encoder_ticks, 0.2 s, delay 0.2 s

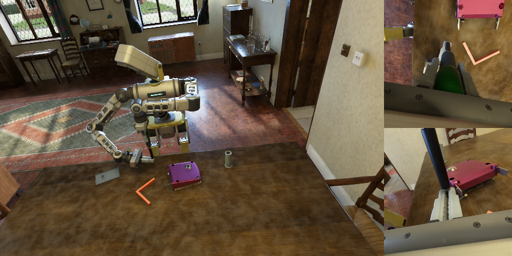R joints 19 54 -54 102 -38 39 -103, 367 -83 103, 15 97 -19, 99 -16 -1, 5. L joints 96 1 -83 89 -84 98 -5, 370 -76 276, 0 1 -100, 100 -8 0, 34. Torso joints 422. Base. Camera 1372 162 987, -82 2 -57, 10 99 -11
2266,2663,1434,3212,1618,2486,872,5,3137,2057,1104,3065,1090,3161,1986,34,422,0,0,2048

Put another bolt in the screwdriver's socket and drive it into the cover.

2263,2659,1433,3203,1629,2492,856,0,3135,2058,1102,3068,1087,3158,1987,24,421,0,0,2048
